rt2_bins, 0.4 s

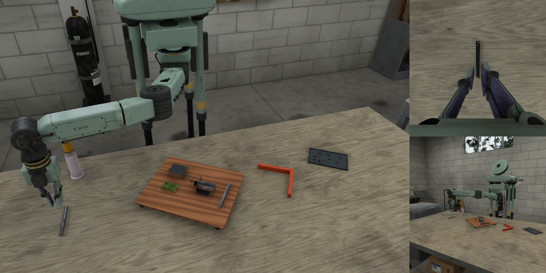R 656 -475 96, 0 0 -100, 6 100 0, 14. Base. Camera 1392 -207 779, -78 22 -58, 28 96 -1

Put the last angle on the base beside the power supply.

0 128 130 99 128 128 128 224 128 128 128
